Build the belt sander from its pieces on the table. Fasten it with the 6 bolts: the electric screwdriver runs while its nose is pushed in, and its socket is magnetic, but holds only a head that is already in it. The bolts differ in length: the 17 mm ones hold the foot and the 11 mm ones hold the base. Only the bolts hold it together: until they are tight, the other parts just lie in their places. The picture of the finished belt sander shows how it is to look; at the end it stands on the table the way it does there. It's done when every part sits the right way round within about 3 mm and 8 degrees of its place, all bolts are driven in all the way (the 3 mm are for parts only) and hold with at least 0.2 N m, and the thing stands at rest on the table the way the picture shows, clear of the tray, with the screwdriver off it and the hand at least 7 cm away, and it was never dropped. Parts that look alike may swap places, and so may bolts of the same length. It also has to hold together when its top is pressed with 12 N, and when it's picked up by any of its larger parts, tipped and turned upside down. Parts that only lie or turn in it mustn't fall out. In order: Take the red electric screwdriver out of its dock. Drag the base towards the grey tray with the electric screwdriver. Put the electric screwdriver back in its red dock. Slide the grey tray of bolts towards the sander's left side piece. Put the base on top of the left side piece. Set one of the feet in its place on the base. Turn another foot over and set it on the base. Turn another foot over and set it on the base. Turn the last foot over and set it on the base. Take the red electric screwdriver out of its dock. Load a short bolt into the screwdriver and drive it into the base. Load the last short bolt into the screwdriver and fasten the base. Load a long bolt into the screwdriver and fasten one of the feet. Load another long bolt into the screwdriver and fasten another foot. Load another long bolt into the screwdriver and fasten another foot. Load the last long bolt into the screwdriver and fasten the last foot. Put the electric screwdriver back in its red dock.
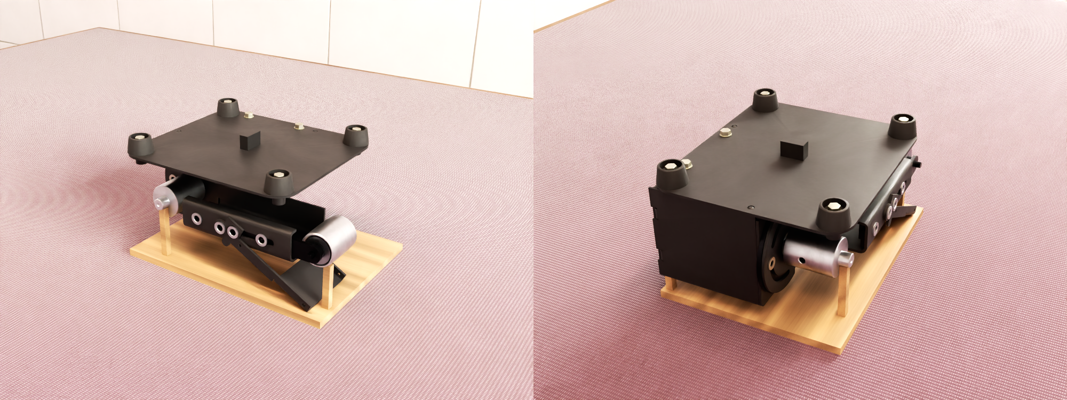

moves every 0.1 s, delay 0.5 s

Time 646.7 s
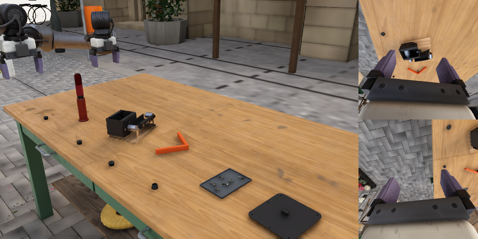C522 R373562507500600500572500569094e314550461 L419575595501600500573499569094e403564667

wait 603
B500500503
B500502510
B500503520
B500505530
B500506540
B500508549
B501510557
B502511564
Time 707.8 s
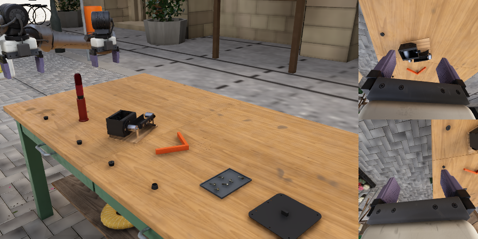C522 R375562510499600500571500571094e317550462 L419575598501600500571499571094e400564671

B502512570
B502513576
B503513580
B505514583
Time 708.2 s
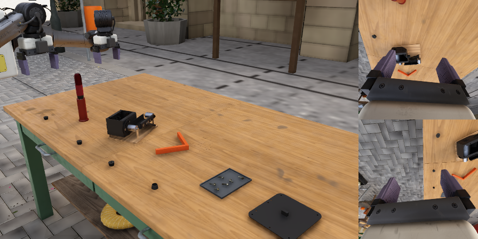C522 R385562525499600500561500580094e334550470 L417575619501600500561499579094e389564687

B506514585
B507514586
B507513585
B507513584
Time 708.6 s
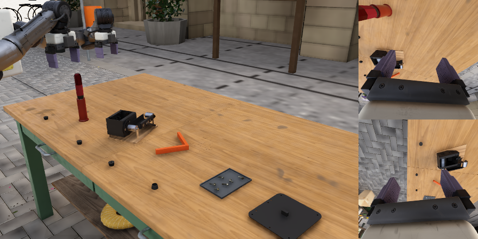C522 R397562551499600500542500591094e360550486 L409575649501600500543499590094e367564710

B508512582
B509510577
B508509572
B508508566
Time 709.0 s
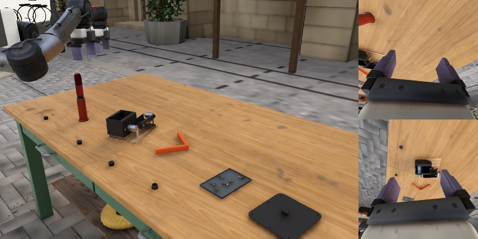C522 R406562582499600500519500598094e385550510 L394575680501600500519499598094e338564729

B507506559
B506505551
B505504543
B505503534
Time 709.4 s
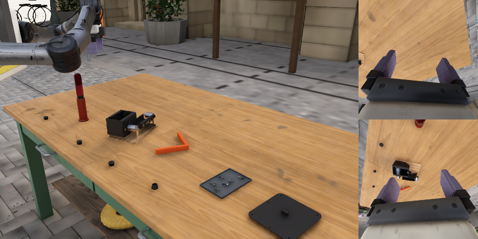C522 R408562611499600500497500600094e403550536 L374575704501600501497499600094e308564739

B504502524
B502502514
hold
hold
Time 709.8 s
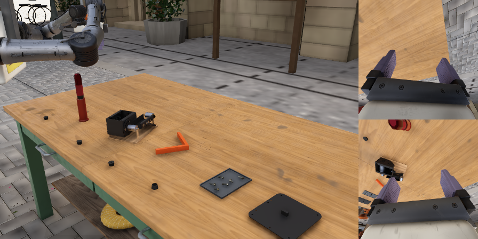C522 R406562629499600500482500598094e413550555 L358575717501600501482499598094e288564742

hold
hold
hold
hold
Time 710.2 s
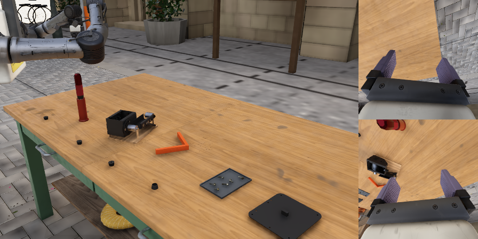C522 R405562636500600500477500597094e415550562 L352575720501600501477499597094e281564742

hold
hold
hold
hold
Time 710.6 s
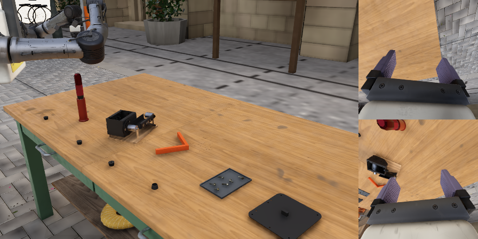C522 R405562635500600500477500597094e415550561 L353575720500600501477499597094e282564742

hold
hold
hold
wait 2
R497502497500499500460e501498496
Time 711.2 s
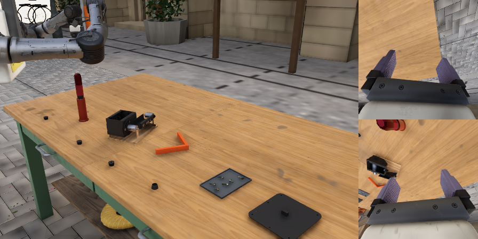C522 R405562635500600500477500597094e415550561 L353575720500600501477499597094e282564742

R492505492500498500460e503495489
R484510484500496500460e505489479
R475514475500493500500e506483469
R469516469500491500500e506476464 Le500499500
R466519466500489501462e504473464
R466521466500489501500e502482470
R468521470500489501500
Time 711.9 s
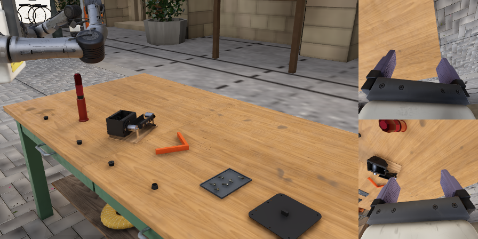C522 R401565632500600500474500597094e416548557 L353575720500600501477499597094e282564742

R474525477500491501500
R482521485500494501500
R491512492
R497506497499499500500
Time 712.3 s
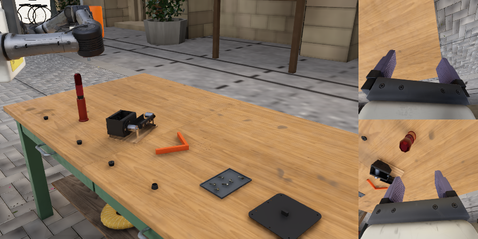C522 R388572619500600500461500592061e418539543 L353575720501600501477499597094e281563741

hold
R500500500
hold
hold
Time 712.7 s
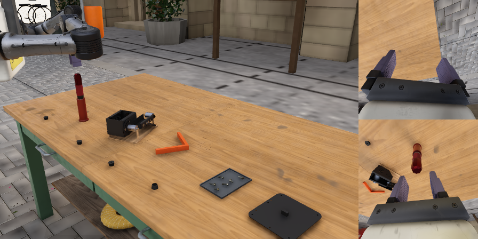C522 R380580612499600500453500588050e418543539 L353575720500600501477499597094e281563741

hold
hold
hold
hold
hold
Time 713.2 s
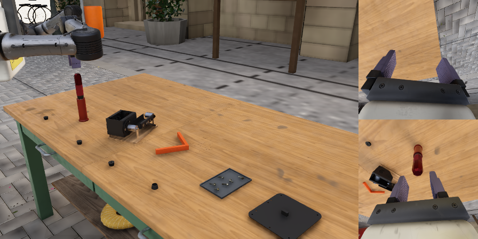C522 R380580611500600499452500588050e418543539 L353575720500600501477499597094e281563741

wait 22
R500502500
R501506500500498500500
R502512499500497500500
R503518499500495500500
R503523500500495500500
R502524501500496500500
R501524500500497500500
R501524500
R501523500
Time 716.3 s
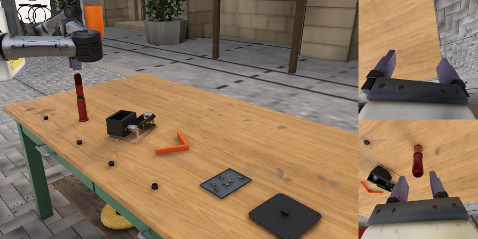C522 R381585611500600499449500586050e418546539 L353575720500600501477499597094e281563741

R500519500
R500514500
R500509500
R500506500
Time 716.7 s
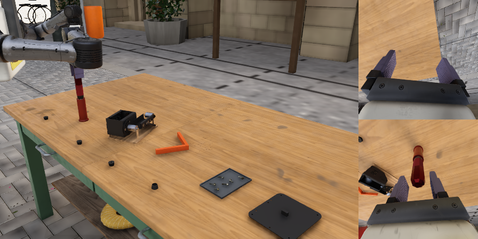C522 R382595611500600499445500583050e418553538 L353575720500600501477499597094e281563741

R500504500
hold
R500501500
hold
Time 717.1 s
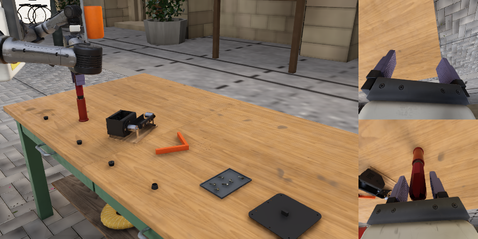C522 R382601611500600499445500583050e417557538 L353575720500600501477499597094e281563741

hold
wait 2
R500500500500500500460
R500500500500500500460
R500500500500500500460
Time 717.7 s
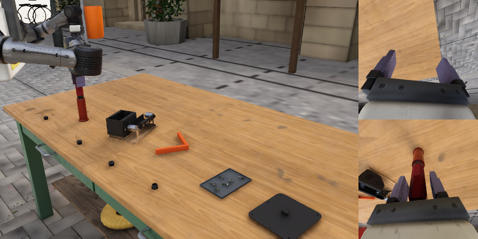C522 R382602611500600499445500583050e417557538 L353575720500600501477499597094e281563741

hold
R500500500500500500460
R500500500500500500466
hold
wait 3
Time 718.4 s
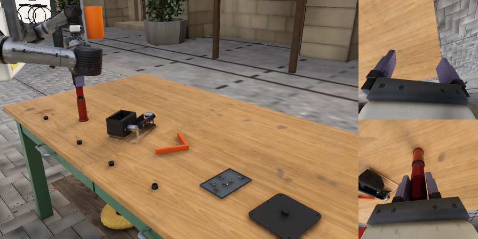C522 R382602611500600499445500583030e417557538 L353575720500600501477499597094e281563741

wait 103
R500498500
R500496499
R500491499
R500484499
R500475499
R499469499
R500465499
R500463500
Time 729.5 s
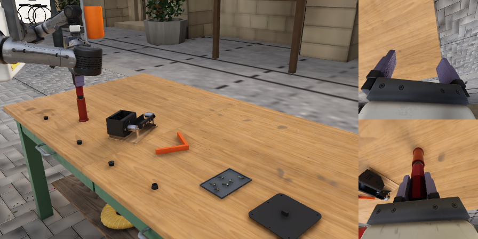C522 R382602611500600499445500583030e417557537 L353575720500600501477499597094e281563741

R500463500
R500463501
R501463501
R500463500
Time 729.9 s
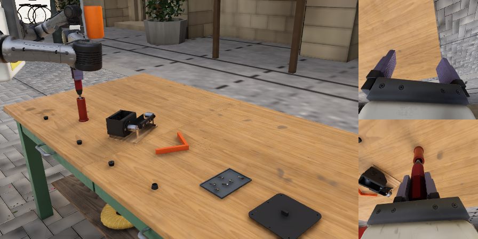C522 R381591611500600499445500583030e418550538 L353575720500600501477499597094e281563741

R500467500
R501474501e498477499
R501483501e498479498
hold
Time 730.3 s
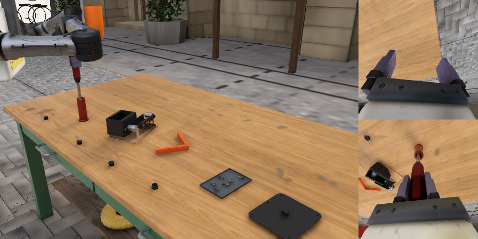C522 R381576611500600499445500583030e418540539 L353575720500600501477499597094e281563741

hold
hold
hold
hold
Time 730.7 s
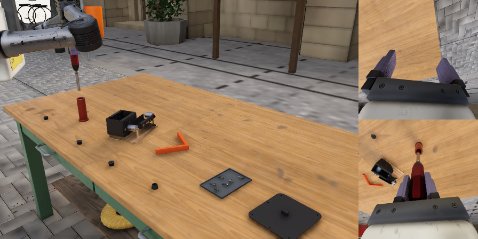C522 R382564611500600499445500583030e417531539 L353575720500600501477499597094e281564741

B502501500
B508504502
B516509504
R502498502 B525515507
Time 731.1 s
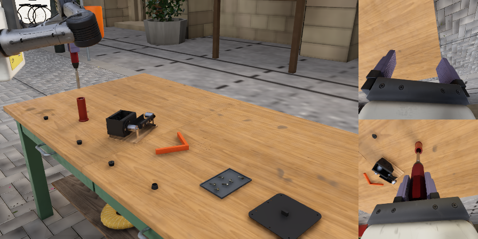C522 R382563611500600499445500583030e417531539 L353575720500600501477499597094e281563741

B533519509
B541523511
B547527513
B553530515
B558531516
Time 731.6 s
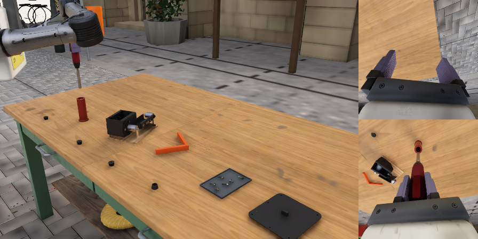C522 R385564614500600499444500583030e423531544 L355575723500600501477499597094e285563746

B562532516
B565533517
B565532517
B565531517
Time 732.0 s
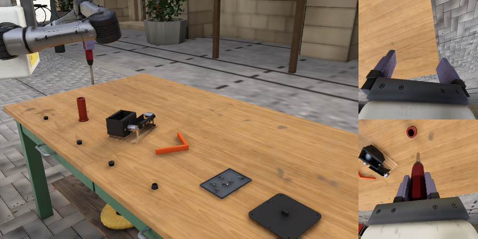C522 R398563631500600499442501581030e440531563 L365575738500600501473499596094e295563759

B564530517
B561528516
B557525515
B552521513
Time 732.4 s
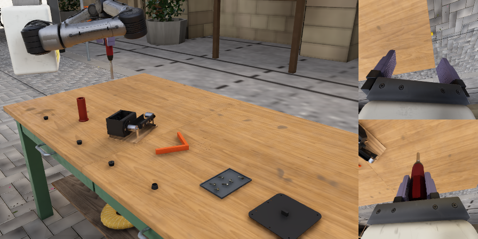C522 R419563655500600499438500578030e464531589 L380575761500600501469499595094e309563778

B546518512
B538516510
B529512508
B521507505
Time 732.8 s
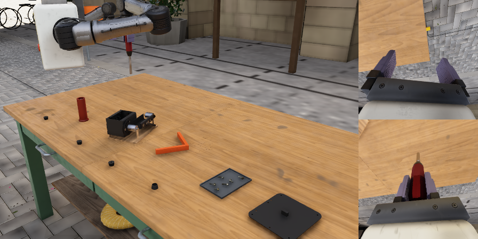C522 R438563678500600499434500575030e486531614 L395575782500600501464499593094e323563795

B511504503
hold
hold
hold
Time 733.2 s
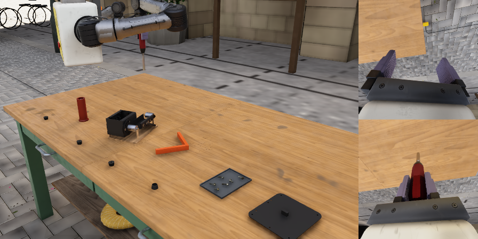C522 R452563694500600499432500573030e500531630 L405575797500600501461499592094e331563806

hold
hold
hold
hold
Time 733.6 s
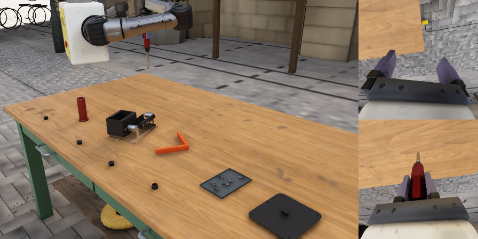C522 R454563697500600499431500573030e502531632 L407575800500600501461499592094e333563808

hold
hold
hold
hold
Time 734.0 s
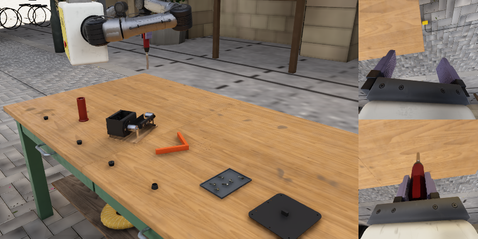C522 R454563697500600499431500573030e502531632 L407575799500600501461499592094e333563808

R500500500 L500501500
R500505500 L500506500
R500513500e500514500 L500514500e500514500
R500522500e500524500 L500522500e501523501
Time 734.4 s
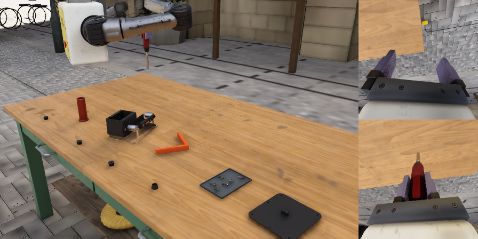C522 R454563697500600499431500573030e502531632 L407575799500600501461499592094e333563808

R500527499e499529500 L500527500e501529502
R500527500e499529500 L500528500e500529502
R500526500 L500527500e500527502
R500522500 L500523500e500523502
R500514500 L500516500
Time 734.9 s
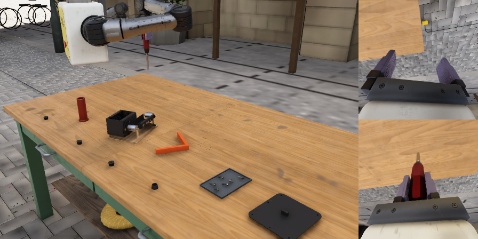C522 R454567697500600499431500573030e502536632 L407579799500600501461499592094e333569808

hold
hold
hold
hold
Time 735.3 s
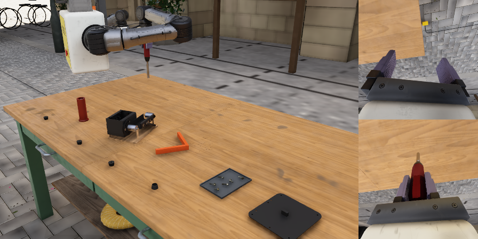C522 R454579697500600499431500573030e502547632 L407590799500600501461499592094e333580807

hold
hold
hold
hold
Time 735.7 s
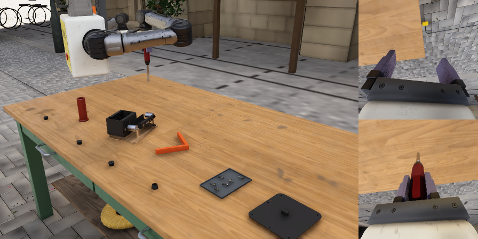C522 R454581697500600499431500573030e502549632 L407593799500600501461499592094e332581807

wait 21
R502500497
R506502489499499499500
R513503478498497499500e503497475
R521504466497496498500e503489458
R528505457497495497500
R529507452496494497500
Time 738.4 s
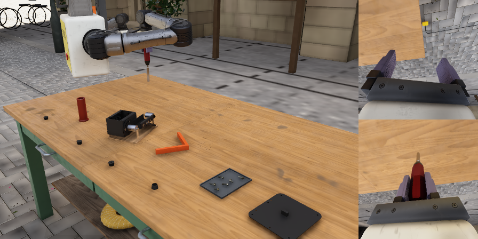C522 R454581697500600499431500572030e503549632 L407593799500600501461499592094e332581807

R528508450495493497500e498503444
R527507450494492496500e493492443
R528507450494492496500e488490443
R528508449493492496500
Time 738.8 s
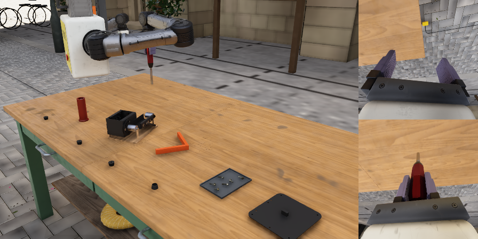C522 R462584684503600496427505569030e504547617 L407593799500600501461499592094e333582807

R528507449493492496500
R527508451493491496500
R526509451492491496500
R525508450491490496500
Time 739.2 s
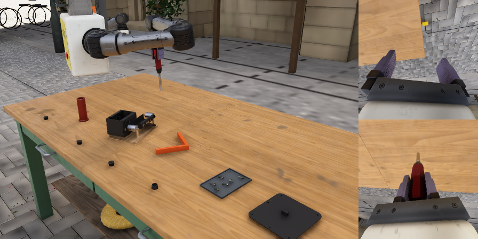C522 R474587664508599490421513560030e502546593 L407593799500600501461499592094e332582807

R524507449491490496500e473506455
R523507448491490497500
R523506447490490497500
R523506446490490497500
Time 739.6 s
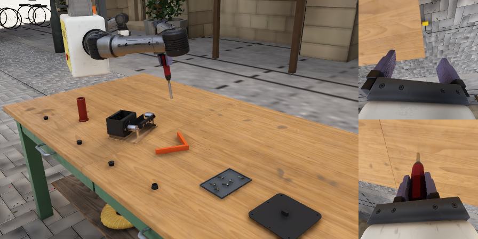C522 R485591644516597482415522548030e494550572 L407593800500600501461499592094e332582807

R522505447490490497500
R521506447489490497500
R521507447488490497500
R522507447488490497500
